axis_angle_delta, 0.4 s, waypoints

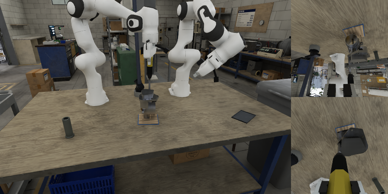R 368 -1 1127, -1 0 -100, 90 -43 -1, 30. L 471 248 1061, -40 -58 -71, 82 -57 0, 11. Camera 1310 -239 1325, -89 20 -40, 22 98 -1

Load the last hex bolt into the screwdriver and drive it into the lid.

right position: 0.0 0.0 -0.4; rotation: 0.10 -0.99 -0.11 0.4; gripper: 0.0
left position: 0.0 0.0 0.0
